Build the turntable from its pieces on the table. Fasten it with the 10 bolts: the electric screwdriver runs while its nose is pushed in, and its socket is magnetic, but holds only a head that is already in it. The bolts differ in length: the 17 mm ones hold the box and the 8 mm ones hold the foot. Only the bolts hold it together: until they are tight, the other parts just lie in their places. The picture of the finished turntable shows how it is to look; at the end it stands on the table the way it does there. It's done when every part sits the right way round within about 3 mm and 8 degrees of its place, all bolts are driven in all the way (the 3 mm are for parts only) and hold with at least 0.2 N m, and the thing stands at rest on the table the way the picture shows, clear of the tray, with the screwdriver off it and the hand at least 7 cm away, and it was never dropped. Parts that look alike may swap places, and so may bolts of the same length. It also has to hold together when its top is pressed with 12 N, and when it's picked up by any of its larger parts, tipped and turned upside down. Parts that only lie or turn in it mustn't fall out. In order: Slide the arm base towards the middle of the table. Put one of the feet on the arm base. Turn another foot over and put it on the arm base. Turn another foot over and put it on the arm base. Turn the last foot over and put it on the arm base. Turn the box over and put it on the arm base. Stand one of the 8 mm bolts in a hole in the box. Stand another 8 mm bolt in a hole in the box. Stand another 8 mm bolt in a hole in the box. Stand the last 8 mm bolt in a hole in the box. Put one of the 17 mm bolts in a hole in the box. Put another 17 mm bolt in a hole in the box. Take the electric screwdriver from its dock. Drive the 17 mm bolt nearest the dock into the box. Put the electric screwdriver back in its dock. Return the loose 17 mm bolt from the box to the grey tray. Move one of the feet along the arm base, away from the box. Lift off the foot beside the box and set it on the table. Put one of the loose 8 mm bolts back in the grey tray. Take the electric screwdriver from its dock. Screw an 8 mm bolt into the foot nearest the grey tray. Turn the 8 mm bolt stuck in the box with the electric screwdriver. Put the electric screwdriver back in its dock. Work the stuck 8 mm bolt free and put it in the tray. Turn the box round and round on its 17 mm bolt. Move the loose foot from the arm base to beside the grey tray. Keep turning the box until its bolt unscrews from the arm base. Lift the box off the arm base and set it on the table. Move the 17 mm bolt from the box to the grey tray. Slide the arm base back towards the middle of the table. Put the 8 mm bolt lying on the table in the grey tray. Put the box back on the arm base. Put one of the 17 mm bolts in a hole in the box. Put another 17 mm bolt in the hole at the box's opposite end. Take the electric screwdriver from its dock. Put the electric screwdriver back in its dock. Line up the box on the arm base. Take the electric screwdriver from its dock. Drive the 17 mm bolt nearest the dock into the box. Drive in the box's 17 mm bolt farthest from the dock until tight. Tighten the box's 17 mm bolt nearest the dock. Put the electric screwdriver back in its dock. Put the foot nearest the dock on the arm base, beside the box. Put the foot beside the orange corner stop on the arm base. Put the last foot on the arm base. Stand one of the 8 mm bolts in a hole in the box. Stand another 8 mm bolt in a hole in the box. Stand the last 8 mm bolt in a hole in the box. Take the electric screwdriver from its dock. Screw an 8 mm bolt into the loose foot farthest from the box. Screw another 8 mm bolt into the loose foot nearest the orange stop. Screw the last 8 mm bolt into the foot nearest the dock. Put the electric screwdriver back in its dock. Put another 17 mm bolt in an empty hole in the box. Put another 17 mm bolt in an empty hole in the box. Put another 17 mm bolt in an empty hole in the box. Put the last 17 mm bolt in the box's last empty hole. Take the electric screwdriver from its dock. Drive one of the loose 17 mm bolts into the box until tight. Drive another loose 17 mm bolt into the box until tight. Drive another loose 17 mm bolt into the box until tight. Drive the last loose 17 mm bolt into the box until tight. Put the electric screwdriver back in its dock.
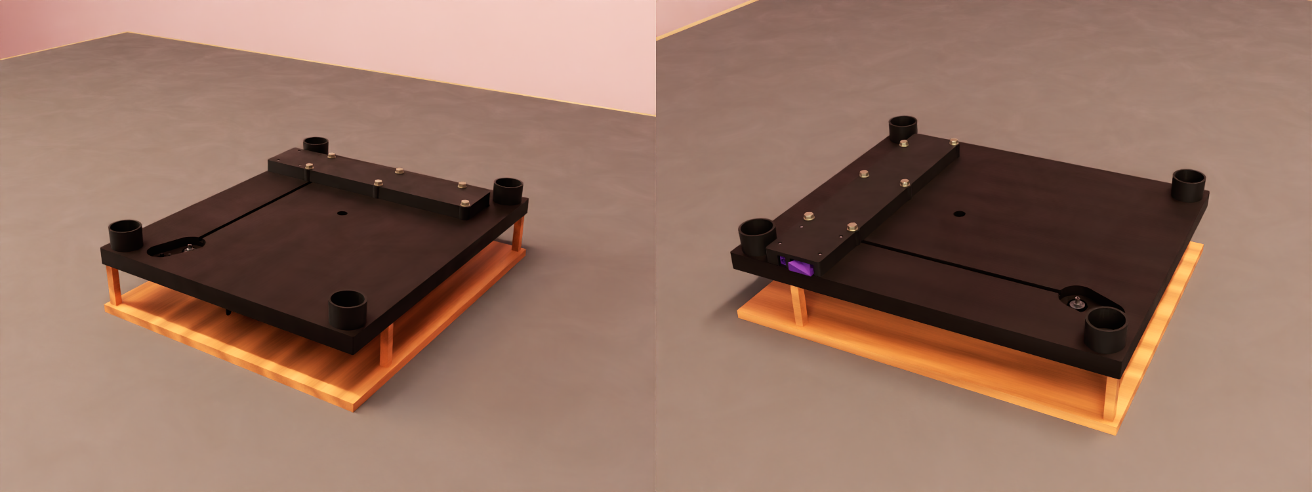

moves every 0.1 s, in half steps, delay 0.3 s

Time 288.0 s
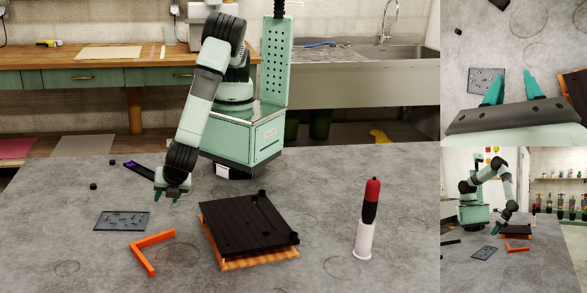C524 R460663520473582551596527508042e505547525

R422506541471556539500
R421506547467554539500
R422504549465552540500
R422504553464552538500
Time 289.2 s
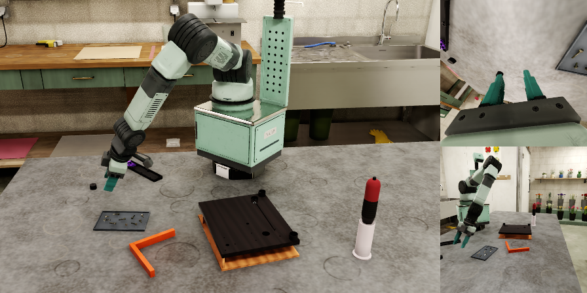C524 R411667551455586523506528404042e480548532

R471528526483510510500
R487522510491504505500
hold
hold
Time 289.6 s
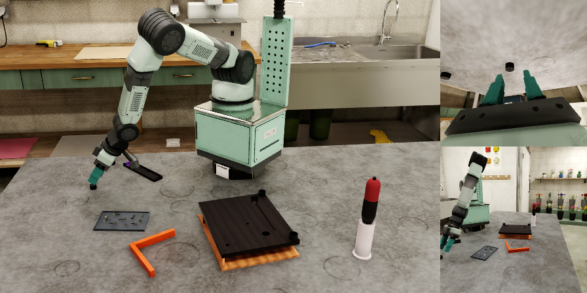C524 R399670562445583511485503401042e462548543

hold
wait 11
R498508501500500500490
R494520506
R493528508
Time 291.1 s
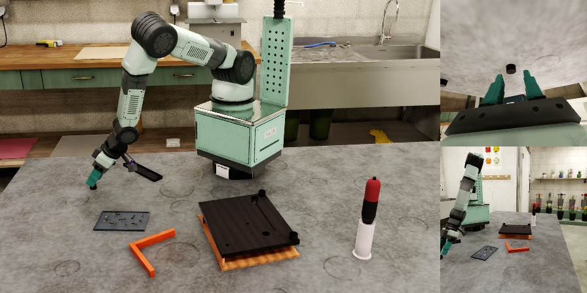C524 R398672563444582509484500401042e460549544

R497526506
R498518501
R500512500
hold
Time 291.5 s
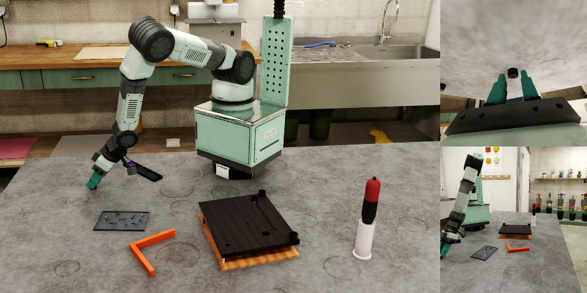C524 R397677564444582509484501401032e458553544

hold
R500504500500500500468
hold
hold
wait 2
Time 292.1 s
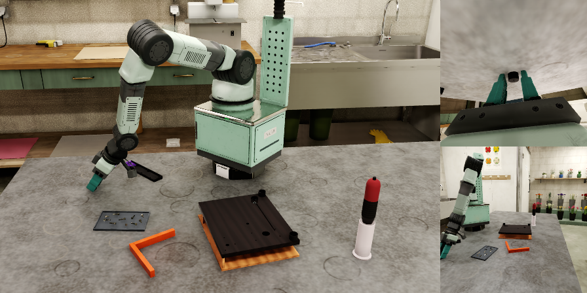C524 R397678564444582509484500401032e457554544

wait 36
R501500502
R499492503
R504480500501500497500
R521470493503500489500
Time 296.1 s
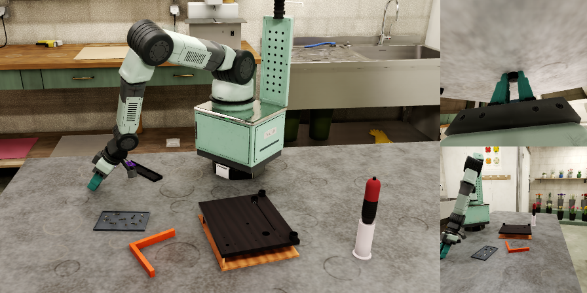C524 R397678564444582509484500401022e457554544

R547470485504502475500
R578482475505504456500
R598494470504506438500
R600500469502506426500
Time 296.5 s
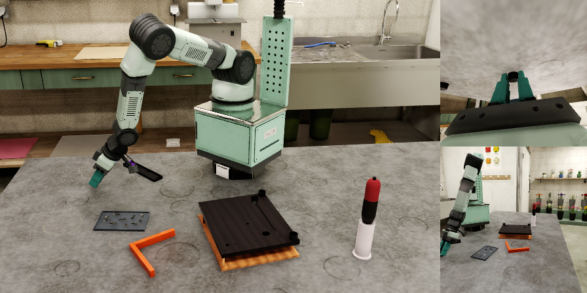C524 R402673563451586511484503401021e460547545

R590500472497504421500
R586498474491504418500
R583498476486504418500
R580498475483506420500
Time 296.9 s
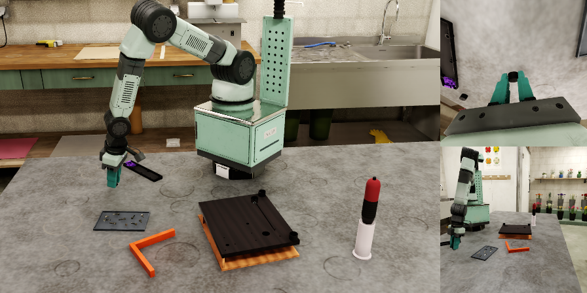C524 R423672556503599512485513402021e457540554

R582498474479506422500
R586500474476506421500
R590504472477508426500
R586508473479506443500
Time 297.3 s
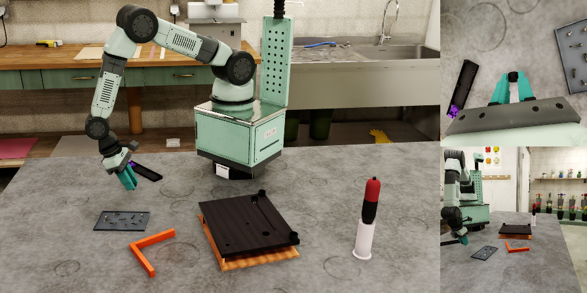C524 R440671551555583500487508401021e442547568

R576516476486504462500
R548526484492504482500
R522528494
R506518499
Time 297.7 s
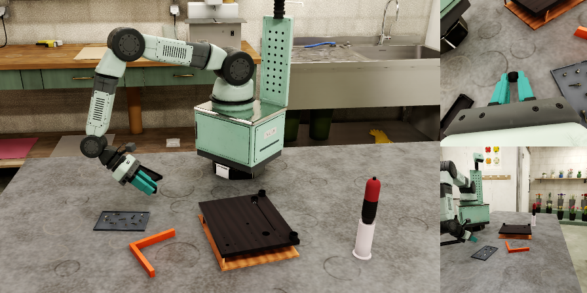C524 R455673546580559489486501401021e433563574

R500506500500500500500
hold
hold
hold
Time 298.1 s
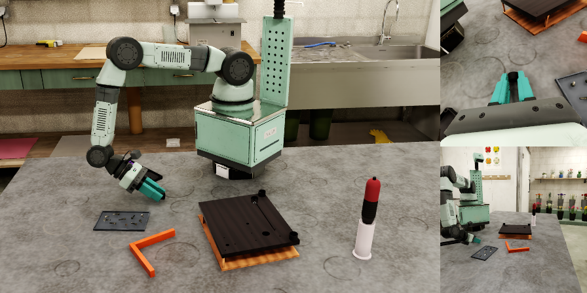C524 R458677545581557487485500401021e432568574

hold
hold
hold
R500500500500500500515
R500500500500500500513
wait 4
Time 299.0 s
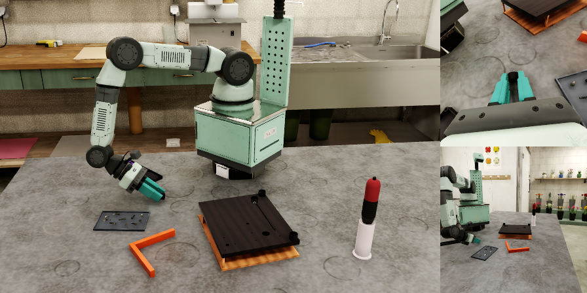C524 R458677545581557487485500401033e432568574

R500500500502500508500
R502498499504500528500
R502496499507500544500
R502494499509500557500
R501494502511500565500
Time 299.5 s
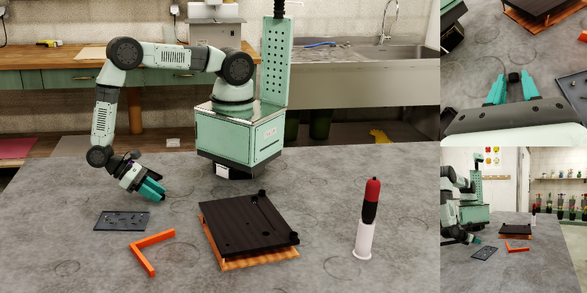C524 R458677545579560488485500401034e433564573

R503494501510498568500
R502496499511500569500
R502496499511500569500
R502496499511500569500
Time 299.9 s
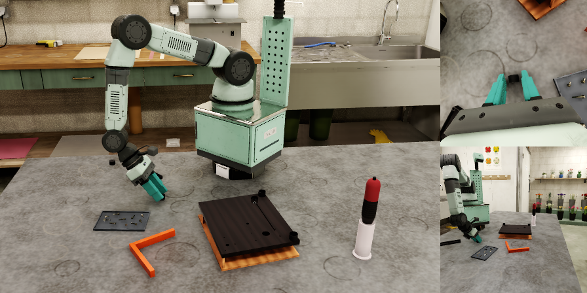C524 R459676545548587493484500401034e445544566

R503498498510500570500
R502500499511500569500
R500502500511500565500
R499502498509498561500
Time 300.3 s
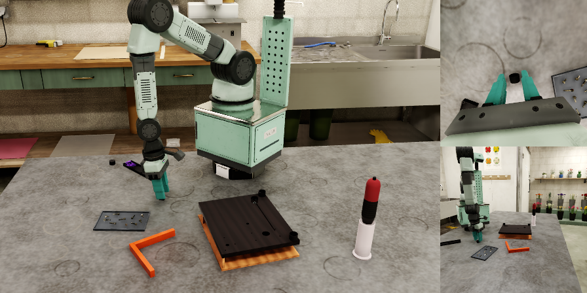C524 R459675545501600501484501401034e465535549

R500502500509500557500
R500502500508500546500
hold
R499502498500500509500
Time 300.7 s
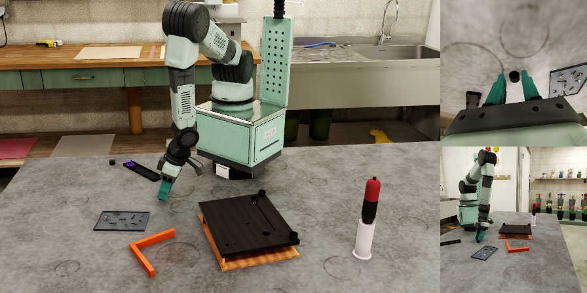C524 R459675546458590507485500401034e493543529

hold
hold
hold
hold
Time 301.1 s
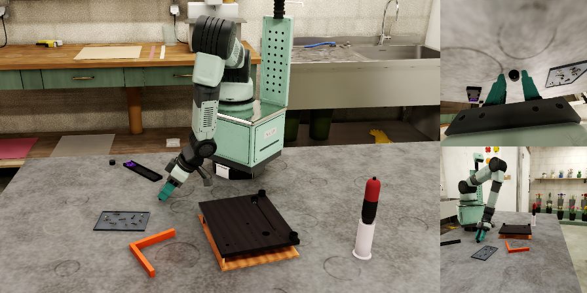C524 R459676545444582509484500401034e502548525

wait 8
R500502500500500500503
R500508500
R499512498500502500500
R499512498500502500495
R499508498
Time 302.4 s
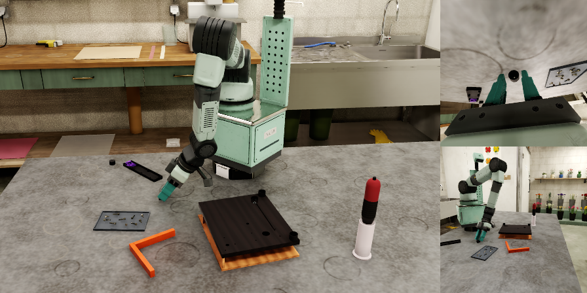C524 R459676545444582509484500401035e502549525

hold
R500502500
R500502500500500500468
hold
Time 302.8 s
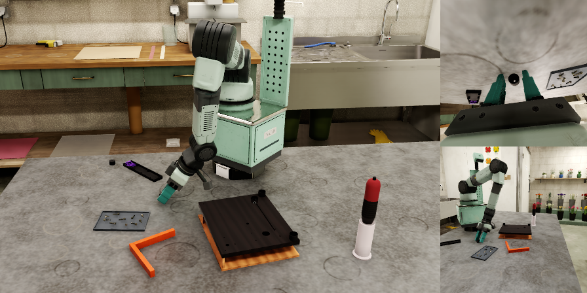C524 R459678545444582509484500401033e502550524

hold
hold
hold
hold
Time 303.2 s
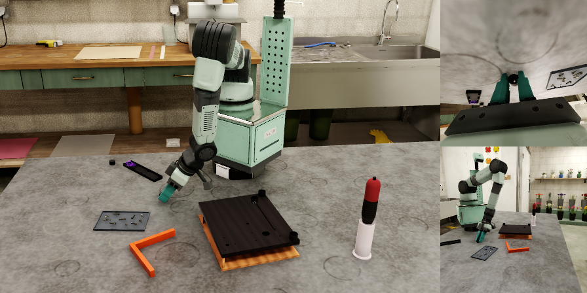C524 R459678545444582509483500401021e502550524

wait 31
R500498500
R500490500
R503478496499498498500
R513464481496498493500
R526460460494496485500
R542466433488492475500
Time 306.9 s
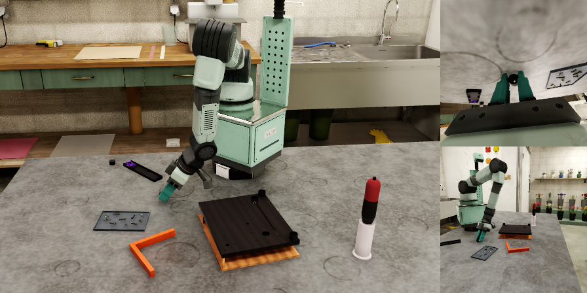C524 R459676545444582509484500401021e502548525

R555478414482490464500
R560482407480488456500
R561484404480486449500
R561482401483484441500
